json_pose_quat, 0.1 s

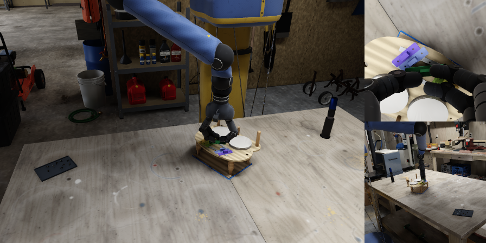R 660 -329 127, 0 0 -100, -58 -82 0, 5, tips 0 -16 158, 15 16 160, -15 8 159. Base. Camera 1607 -702 793, -84 20 -50, 23 97 0
{"arm": {"position": [0.660, -0.329, 0.127], "rotation": [0.002, -0.953, 0.302, 0.001], "gripper": 0.005, "thumb": [0.000, -0.016, 0.158], "index": [0.015, 0.016, 0.160], "middle": [-0.015, 0.008, 0.159]}, "base": [0.000, 0.000, 0.000]}

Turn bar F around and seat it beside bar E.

{"arm": {"position": [0.660, -0.328, 0.128], "rotation": [0.003, -0.913, 0.408, 0.001], "gripper": 0.000, "thumb": [0.000, -0.014, 0.157], "index": [0.015, 0.012, 0.159]}}
